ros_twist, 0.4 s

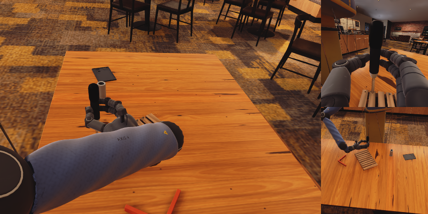R 482 -280 180, -27 96 0, 96 27 0, 23, tips 0 -22 176, 15 23 178, -15 23 177. Base. Camera 275 -962 708, 46 67 -58, 86 -50 10

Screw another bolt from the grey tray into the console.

twist: {linear: {x: -0.001, y: 0.001, z: -0.007}, angular: {x: 0.00, y: 0.00, z: 0.00}}
gripper: {position: 0.008}
thumb: {thumb_x: 0.000, thumb_y: 0.000, thumb_z: 0.000}
index: {index_x: 0.000, index_y: 0.000, index_z: 0.000}
middle: {middle_x: 0.000, middle_y: 0.000, middle_z: 0.000}
cmd_vel: {linear: {x: 0.000, y: 0.000}, angular: {z: 0.000}}
